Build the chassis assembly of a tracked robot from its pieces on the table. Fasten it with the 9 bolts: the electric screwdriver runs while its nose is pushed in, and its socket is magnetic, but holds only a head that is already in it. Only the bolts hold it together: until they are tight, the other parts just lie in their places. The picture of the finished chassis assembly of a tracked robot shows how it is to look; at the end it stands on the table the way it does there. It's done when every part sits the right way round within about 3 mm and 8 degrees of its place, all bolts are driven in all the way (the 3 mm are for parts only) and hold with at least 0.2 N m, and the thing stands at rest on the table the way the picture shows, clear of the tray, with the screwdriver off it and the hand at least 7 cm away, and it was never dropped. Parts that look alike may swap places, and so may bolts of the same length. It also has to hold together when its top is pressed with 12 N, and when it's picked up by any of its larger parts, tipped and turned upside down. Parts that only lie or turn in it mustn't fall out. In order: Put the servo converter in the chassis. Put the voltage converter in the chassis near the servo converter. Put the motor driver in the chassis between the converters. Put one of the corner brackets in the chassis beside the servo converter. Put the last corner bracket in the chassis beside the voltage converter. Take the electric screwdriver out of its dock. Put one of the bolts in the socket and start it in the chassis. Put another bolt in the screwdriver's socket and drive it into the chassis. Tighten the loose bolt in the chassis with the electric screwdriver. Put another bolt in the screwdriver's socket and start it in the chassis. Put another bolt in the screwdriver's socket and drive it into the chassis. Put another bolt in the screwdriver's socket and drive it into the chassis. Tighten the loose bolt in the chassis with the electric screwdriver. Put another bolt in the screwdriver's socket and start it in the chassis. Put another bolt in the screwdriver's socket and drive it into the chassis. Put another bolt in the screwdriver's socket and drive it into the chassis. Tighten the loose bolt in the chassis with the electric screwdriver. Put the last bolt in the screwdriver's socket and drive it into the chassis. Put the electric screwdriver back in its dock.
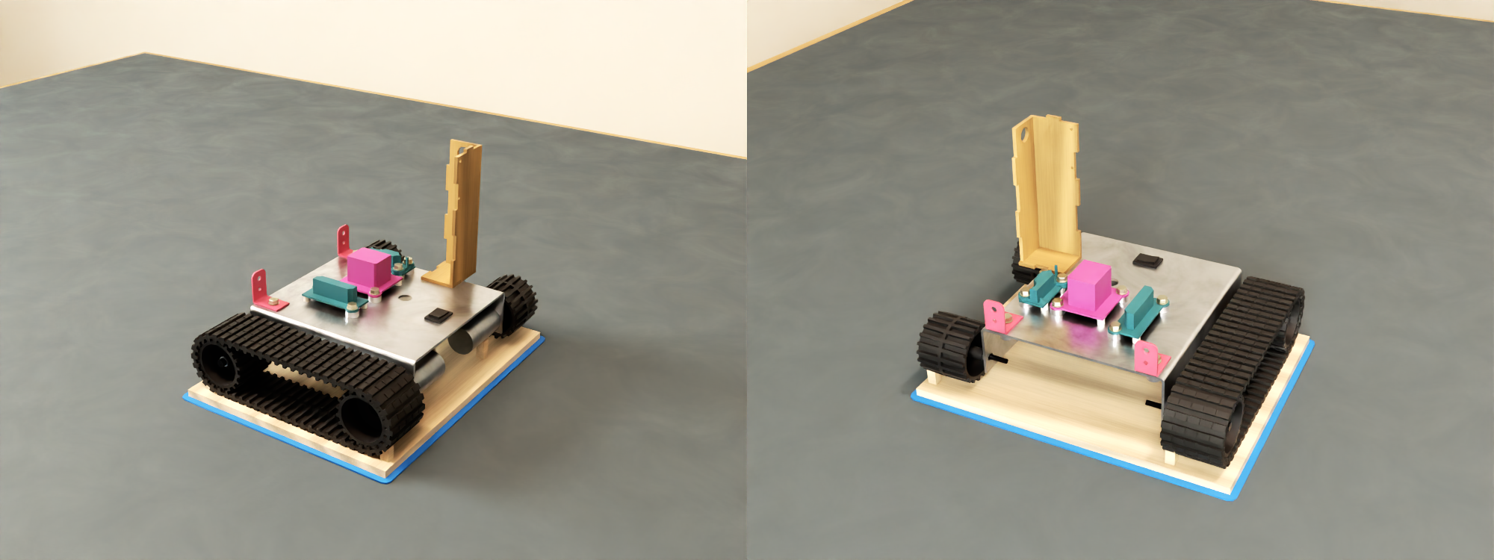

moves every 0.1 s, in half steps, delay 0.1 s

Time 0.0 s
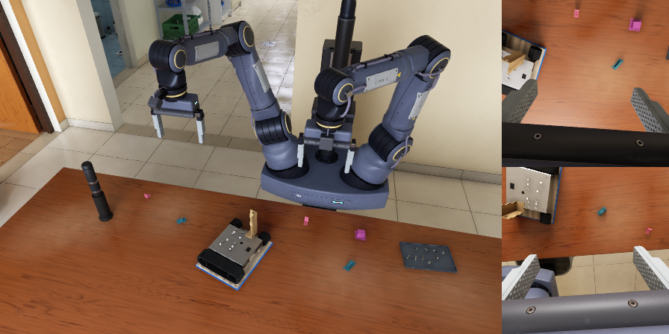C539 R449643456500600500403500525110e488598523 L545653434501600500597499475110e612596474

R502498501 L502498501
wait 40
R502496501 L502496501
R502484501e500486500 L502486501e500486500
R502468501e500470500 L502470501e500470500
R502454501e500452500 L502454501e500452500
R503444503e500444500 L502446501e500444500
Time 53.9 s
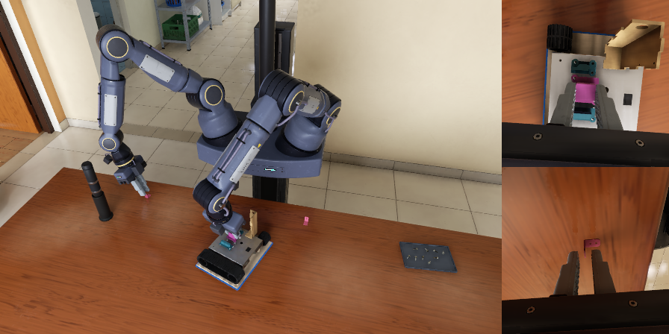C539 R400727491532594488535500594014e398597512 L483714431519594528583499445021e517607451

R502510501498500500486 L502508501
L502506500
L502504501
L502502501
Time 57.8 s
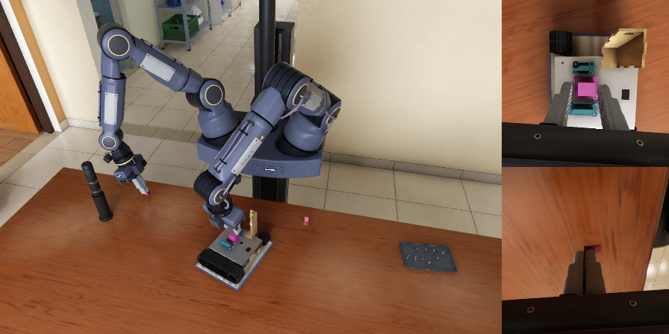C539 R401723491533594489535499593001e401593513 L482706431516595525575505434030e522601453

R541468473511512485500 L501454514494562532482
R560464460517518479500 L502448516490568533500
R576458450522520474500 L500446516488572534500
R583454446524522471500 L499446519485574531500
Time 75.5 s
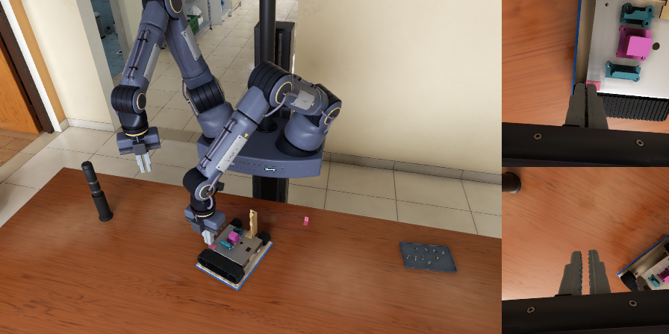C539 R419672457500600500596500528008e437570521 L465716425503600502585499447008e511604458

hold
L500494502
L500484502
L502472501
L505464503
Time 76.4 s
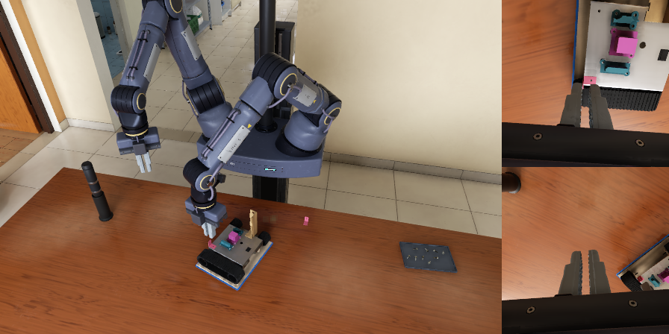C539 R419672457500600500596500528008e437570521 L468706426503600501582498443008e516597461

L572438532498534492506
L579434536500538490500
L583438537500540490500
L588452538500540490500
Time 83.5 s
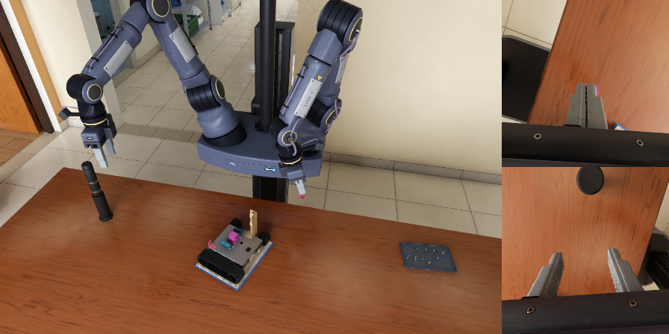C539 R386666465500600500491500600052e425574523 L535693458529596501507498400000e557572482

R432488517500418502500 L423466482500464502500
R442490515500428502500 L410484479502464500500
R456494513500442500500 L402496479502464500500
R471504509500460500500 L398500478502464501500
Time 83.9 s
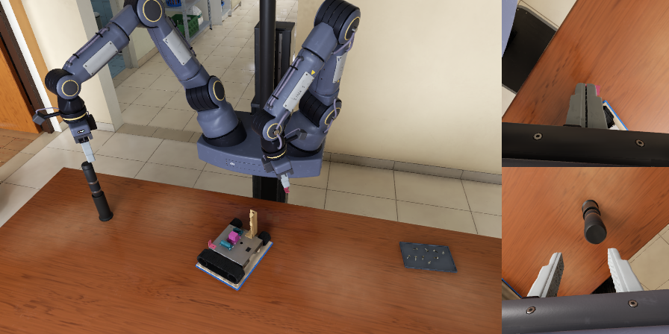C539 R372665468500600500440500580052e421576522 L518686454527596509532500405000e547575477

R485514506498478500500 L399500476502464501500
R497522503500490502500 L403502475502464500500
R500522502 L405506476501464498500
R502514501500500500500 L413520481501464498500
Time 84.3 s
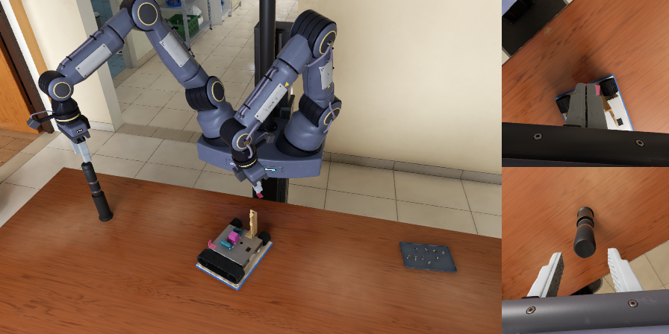C539 R369668469500600500429500570052e419578520 L497687449524596517556501417000e532581471

L424538484501464498500
L443558487501466498500
L456570488503468497500
L471570491503472497500
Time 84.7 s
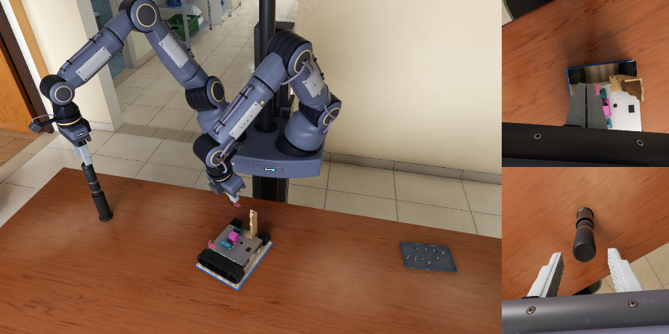C539 R369669469500600500429500570052e419578520 L482696445522595524575500434000e518592464

L480562495502478500500
L489552499500486500500
L496544499
L500534500500498500500
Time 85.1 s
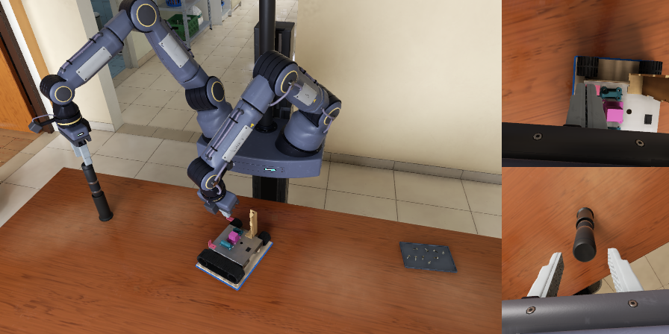C539 R369669469500600500429500570052e419578520 L478709444520594528583499444000e513600460

L502526501
hold
L502502501
hold
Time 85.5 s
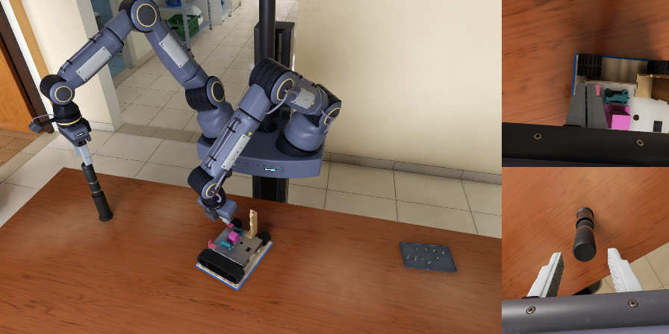C539 R369669469500600500429500570052e419578520 L478713444520594529584499445000e512602459

hold
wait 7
R502500501 L502500501
R502508501 L502502501498496500500
R502520501 L502506500498494500500
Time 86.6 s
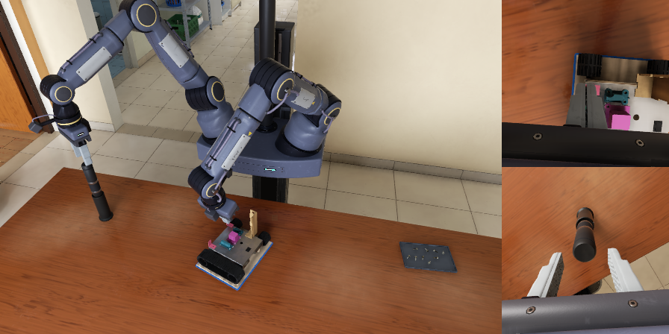C539 R369670469500600500429500570052e419578520 L478713444519594528584499446000e512602459

R502536501 L500506500
R502550501 L502508501500498500500
R504552501 L502508501
R504548501 L502506501
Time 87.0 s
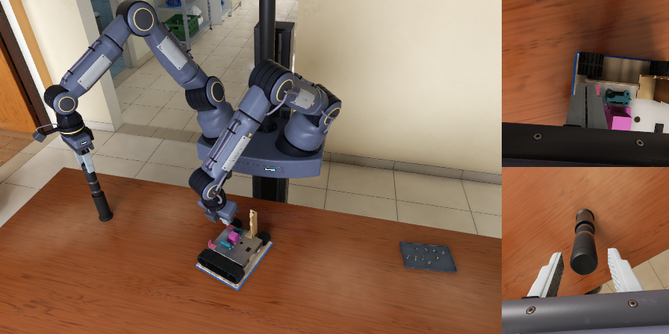C539 R369680469500600500429500570052e417580516 L478715444519594529585499447000e511603459

R504544501
R502540501
R502534501
R502526501
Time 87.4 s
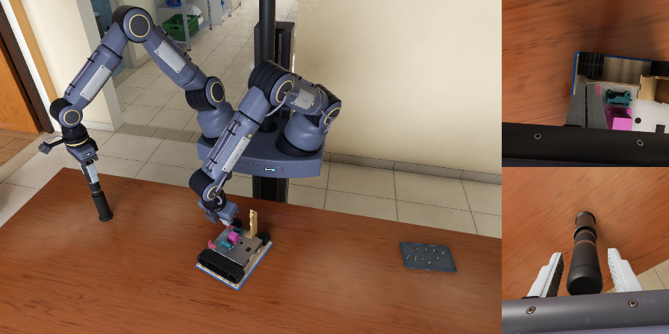C539 R369689469500600500429500570052e415583513 L478716444519594529585499447000e511604458

R504514501
hold
R502498501
R502498501500500500460
R502498501500500500460
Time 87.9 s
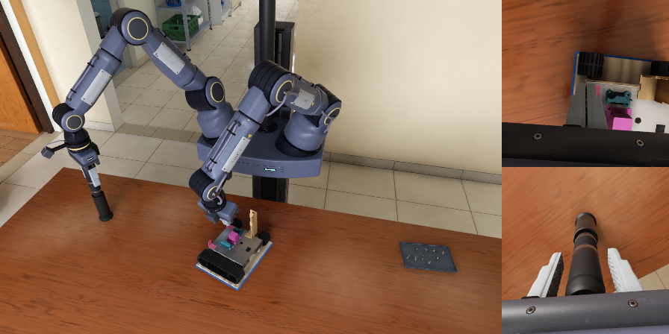C539 R369691469500600500429500570052e414583512 L478716444519594529585499447000e511604458

R502496501500500500460
R502496501500500500460
R500498502500500500468
hold
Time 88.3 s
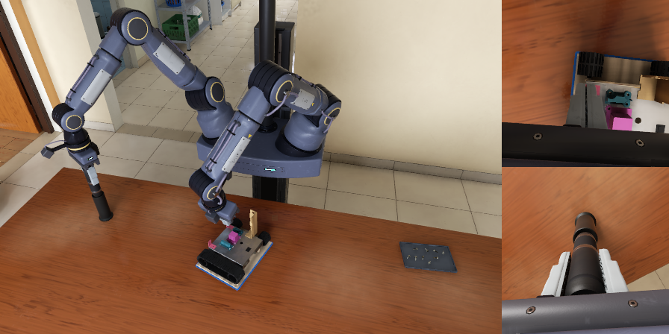C539 R369691469501600500429500570032e414583512 L478716444519594529585499447000e511604459

hold
hold
hold
hold
hold
hold
hold
hold
hold
hold
hold
R502498501
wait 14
L502500501500500502514
L502500501500500502509
hold
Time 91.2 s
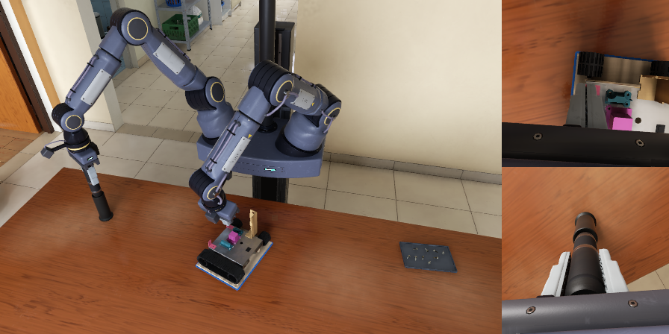C539 R369691469501600500429500570032e414583512 L478715444518594529585500447000e511604458

hold
hold
hold
L502492501
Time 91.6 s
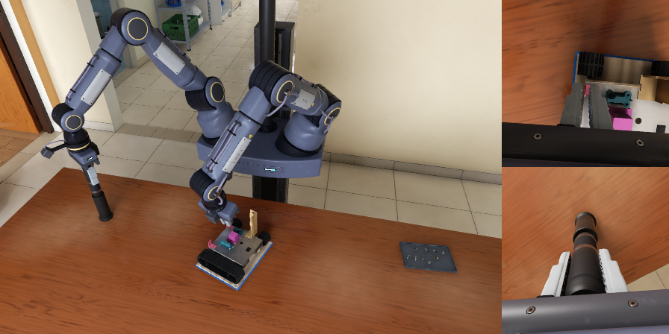C539 R369691469501600500429500570032e414583512 L478716444518594529585500447008e511604458

L502480501
L502468501
L500462502
L502456501500502500500
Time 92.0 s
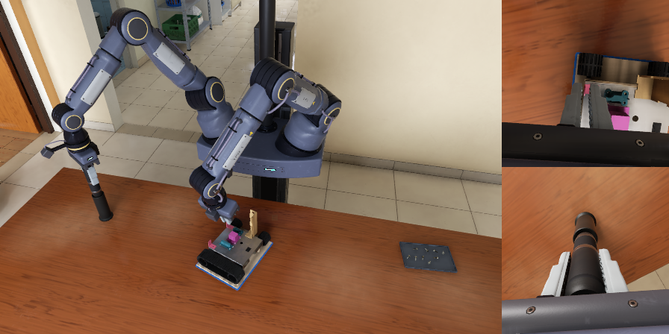C539 R369691469501600500429500570032e414583512 L478711444518594529585500447008e513600460

L502450501499504502500
L504438501499508504500
L504420501500512506500
L516414500500514506500
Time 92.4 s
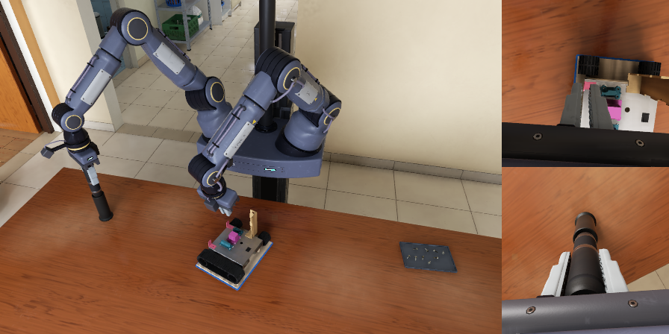C539 R369691469501600500429500570032e414583512 L478700444517595527583501444008e518593463

L534424498498516507500
L558448494498516507500
L580468490498516507500
L598486488499516504500e565468513
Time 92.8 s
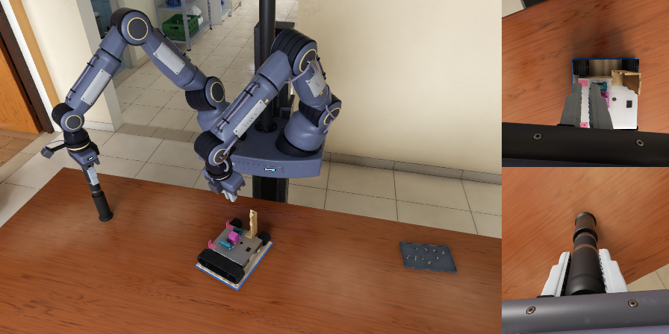C539 R369691469501600500429501570032e414583512 L486686443515596524576505435008e531584467

L608494487499514504500
L609498489497514505500
L611498489498516507500
L611498489498516507500
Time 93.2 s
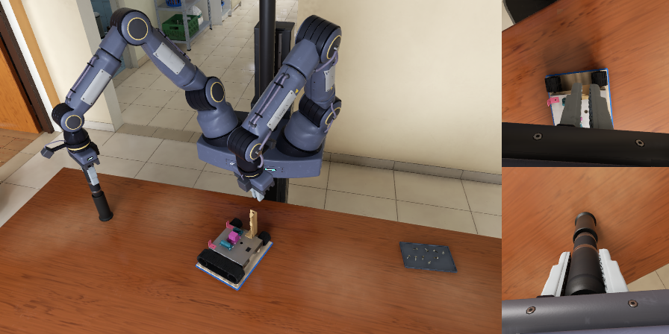C539 R369691469501600500429500570032e414584512 L508685440514597521568506427008e546578470

L608498487497516505500
L608498487497516505500
L611498489497516505500
L611498489497516505500
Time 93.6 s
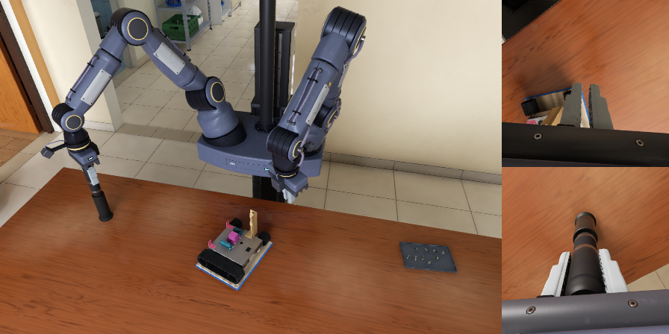C539 R369691469501600500429500570032e414584512 L530685438511598518559508420008e560576474

L611498489497516505500
L613498488497516505500
L611500489497516505500
L609500489497516503500
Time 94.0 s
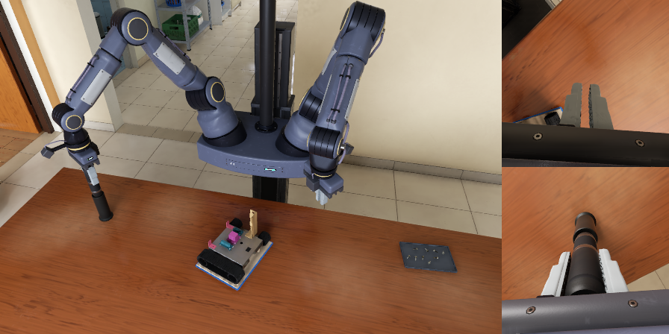C539 R369691469500600500429500570032e414584512 L553685435509598516549509413008e572575480

L613500488497516503500
L611500489495516505500
L613502488495516505500
L611500489497516503500
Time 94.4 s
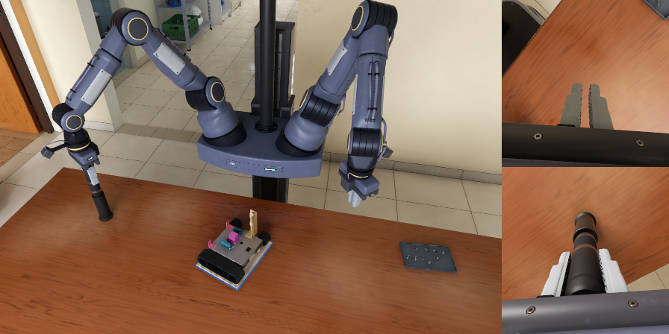C539 R369691469500600500429500570032e414584512 L576685433507599512538509408008e579575483

L610500487497516503500
L611498489497516503500
L611500489495516503500
L607502490495516503500
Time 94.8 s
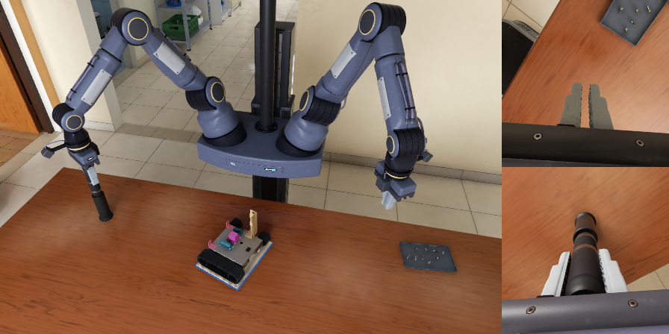C539 R369691469500600500429500570032e414584512 L598685430505599510527508404008e583577482

L600508489495516503500
L584524491497516503500
L565544494497516503500
L540566496495516503500
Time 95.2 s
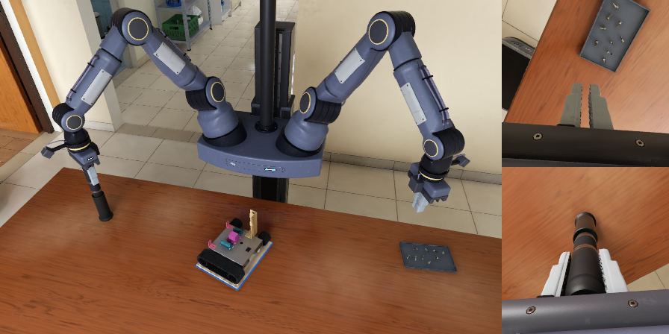C539 R369691469500600500429500570032e414584512 L617689428503600506516506401008e589582477

L520586499494516501500
L505602503494516501500
L499608502495518503500
L500598502497516503500
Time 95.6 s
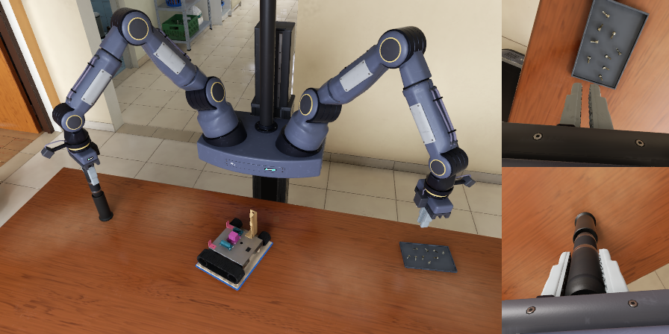C539 R369691469500600500429500570032e414584512 L621708427502600503504503400008e596591468

L502582500496512501500e521548462
L500562500496508501500
L500546500496506501500
L500532500
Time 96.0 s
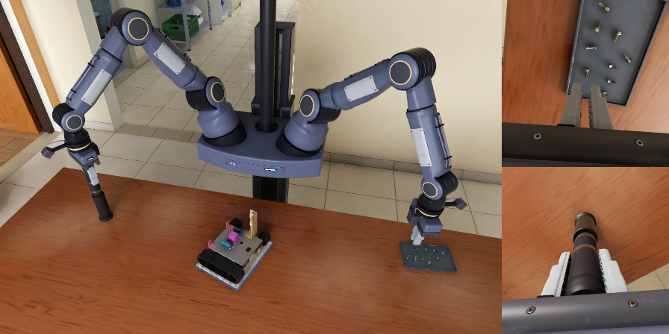C539 R369691469500600500429500570032e414584512 L621724427500600501496501400008e600600462

L500522502
L500512502
hold
hold
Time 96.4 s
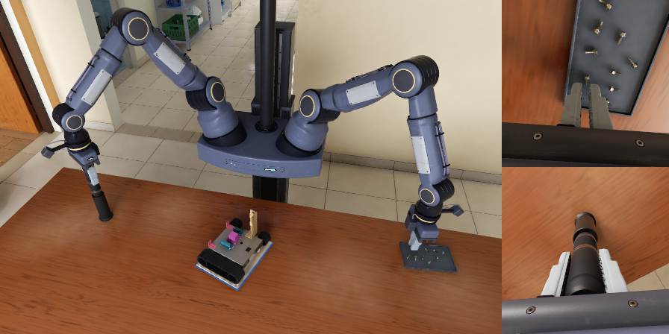C539 R369691469500600500429500570032e414584512 L621728427500600500495500400008e601602461

hold
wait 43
L500502502
L500506502
L500510502
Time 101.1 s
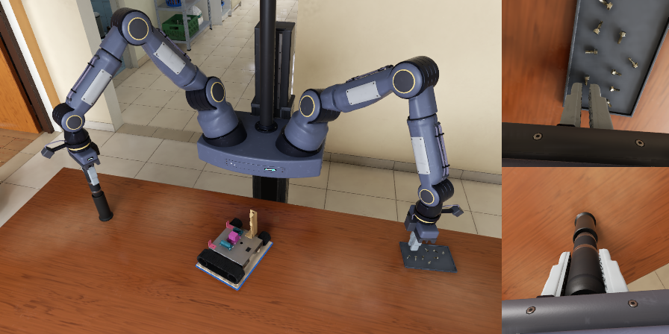C539 R369691469500600500429500570032e414584512 L621729427500600500495500400008e601603461

L500510502
L500508502
L500506502
hold
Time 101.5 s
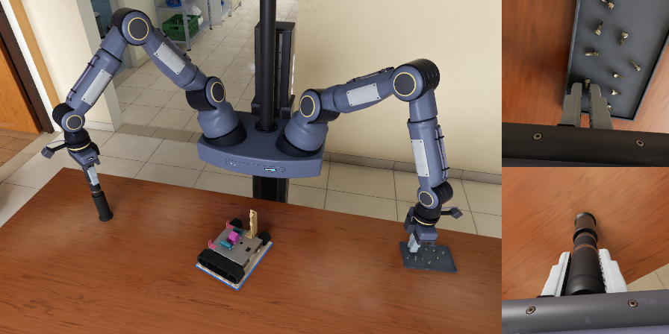C539 R369691469500600500429500570032e414584512 L621731427500600500495500400008e601604460

L500502502
L500500500500500500492
hold
hold
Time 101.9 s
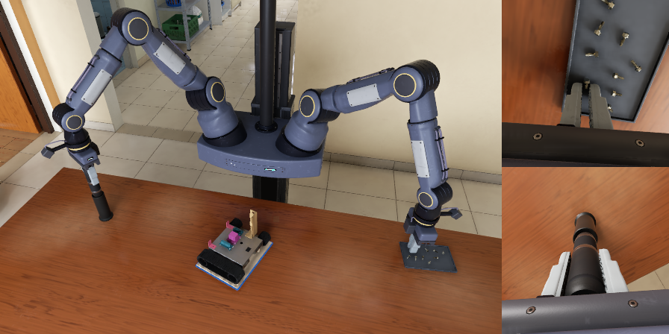C539 R369691469500600500429500570032e414584512 L621731427500600500495500400007e601604460

hold
hold
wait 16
R502494500 L500498502
R500482500 L500490502
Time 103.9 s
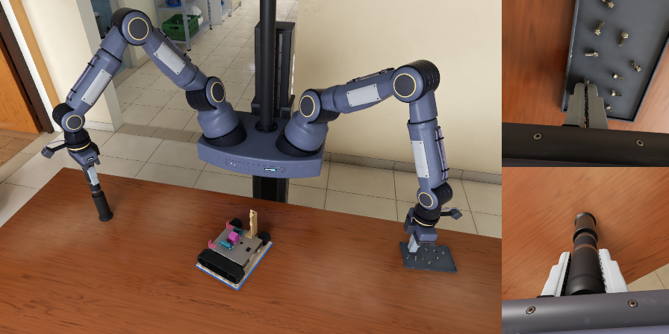C539 R369691469500600500429500570032e414584512 L621731427500600500495500400002e601604460

R500464500 L500482502
R500436502498500500500 L499478502500496500500
R500412502 L495480503500492502500
R500396502 L484482502501480506500
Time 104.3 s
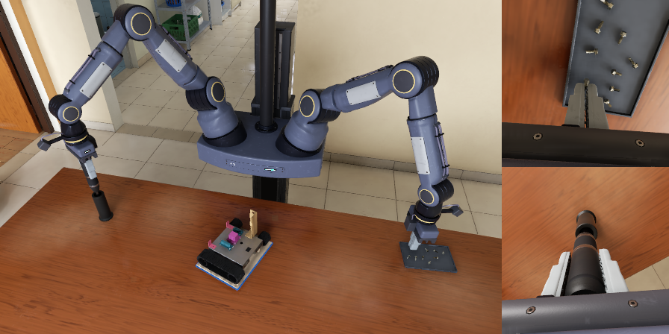C539 R370679469500600500429500570032e417580517 L621727427500600500498500400002e600602461

R500392502 L473484500500466510500
R502400501 L459480500501448514500
R504414501 L449476500504434517500
R516436498500500498500 L440476499509426520500
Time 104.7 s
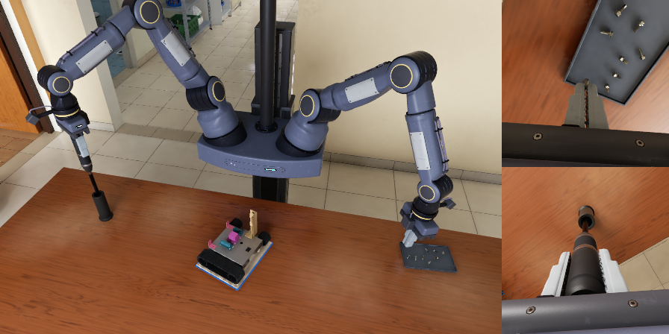C539 R370659469500600500429500570032e421576523 L613724427491600500532503405002e598598462

R533452492501500496500 L436480500512422522500
R554462486500502494500 L438486501514424521500
R572466482500502494500 L438492501516424521500e481496488
R583470479500502492500 L436496500520426522500
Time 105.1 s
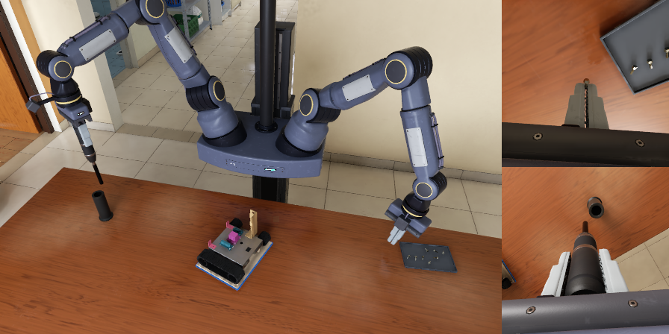C539 R380650466504600500430503571032e424574527 L600721427476597500575519437002e595596461

R589476476500502490500 L434498500522424523500
R593484477500502490500 L433498502526426522500
R593490477500502490500 L431500503528426522500
R593496477500500490500 L432500500530428521500
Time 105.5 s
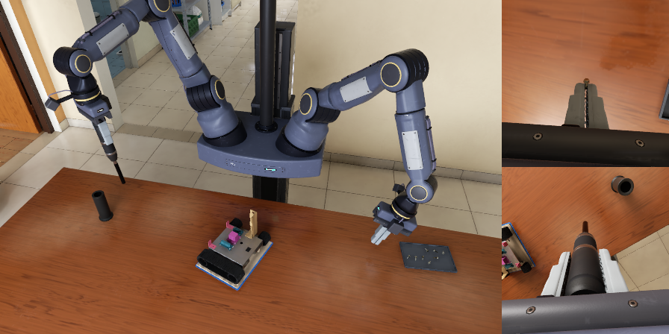C539 R399647460510599500431507572032e427572530 L586721427461592500592539489002e591597458

R593498475500500490500 L436498501532430521500
R595498474500502492500 L434498500536430522500
R593500475502502491500 L434498500538432521500
R593500475501502489500 L432500500542434520500
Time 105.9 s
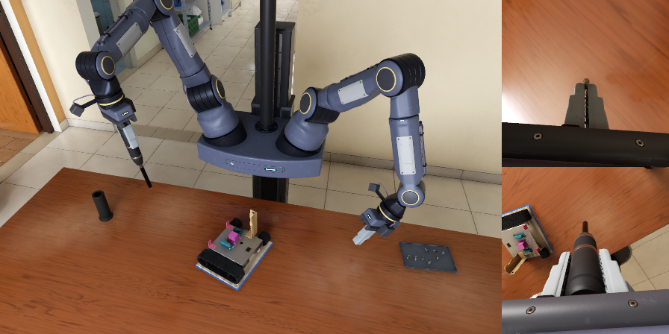C539 R418647455516599500432511573032e429572529 L572721426448585500577547544002e588599455

R595500476500502490500 L434500500545434522500
R593498477500502490500 L434500500547436521500
R593498477500502490500 L436500501547438521500e480518476
R591500475500502490500 L435502502549440521500
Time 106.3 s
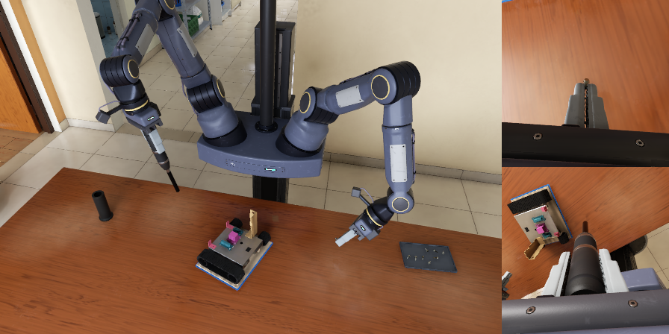C539 R438648449523597500434515574032e430572525 L559721426436577500540533585002e584602450

R591500475500502490500 L438504501549446521500
R593500475500500490500 L447502501544454518500
R592500473500500492500 L457500500536464514500
R595500474502502491500 L469496501525476510500
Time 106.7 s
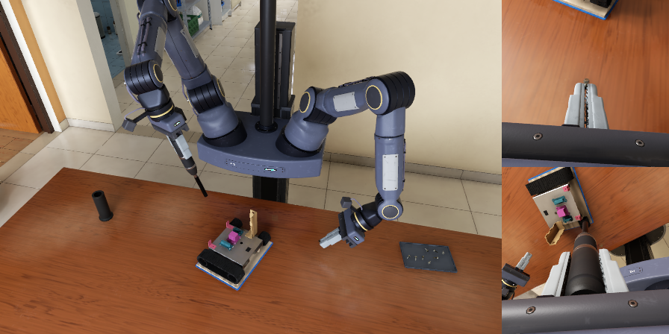C539 R457649443529596501436519574032e433572519 L547722426427568500505506600002e581606446

R595500476500502490500 L480494503514486507500
R593500477500502490500 L488490503
R593500477500502490500 L492490502
R593502475501502489500
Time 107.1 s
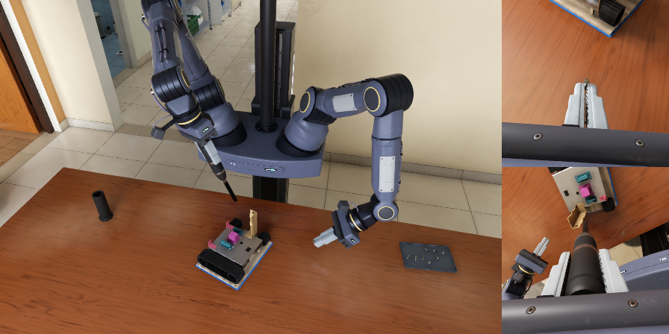C539 R477649438535594501438523575032e438573511 L544720426425566499499500600002e580606446

R591504477500502490500
R591508477500502490500
R587516478500502490500
R581530478500502490500
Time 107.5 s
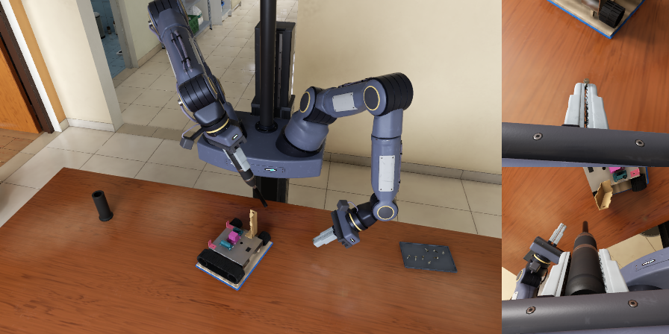C539 R496652432542591501441527576032e444575502 L544720426425566499499500600002e580606446

R573544480500502490500
R565560482502500491500
R560568485502500491500
R552566487500502492500
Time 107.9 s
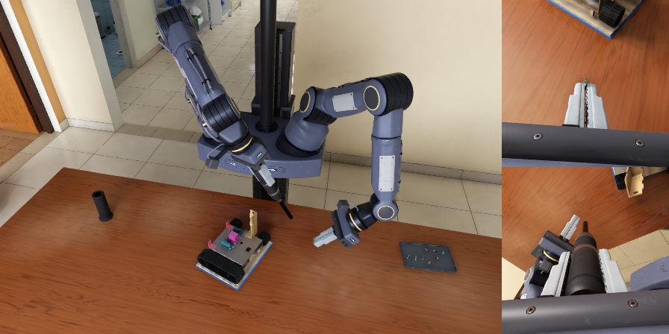C539 R511664428547588502443529577032e450581491 L544720426425566499499500600002e580606446

R541552490498502492500
R526536496
R516524498
R508512500500500498500
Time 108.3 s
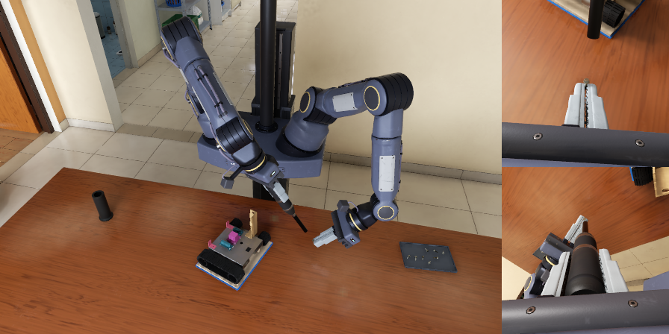C539 R517673426550587501445531577032e453585486 L544720426425566499499500600002e580606446

R504506501
hold
R499498502
hold
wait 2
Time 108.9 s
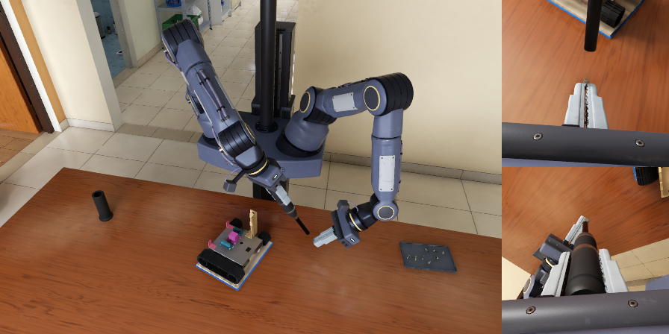C539 R518674426550586501445532577032e454585485 L544720426425566499499500600002e580606446

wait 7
L495492503
L490484502
L486478501
L486476503
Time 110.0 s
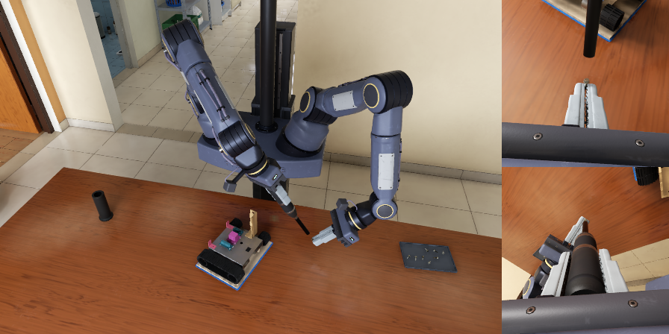C539 R518674426550586501445532577032e454585485 L543718426425566499499500600002e579604447

L486476503
L488478501
L490484500
L492486502
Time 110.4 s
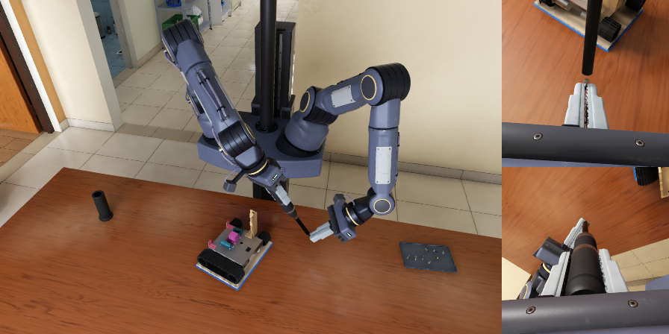C539 R518674426550586501445532577032e454585485 L541714426425566499499500600002e578600449

L495490503
L497492503
hold
L498496500
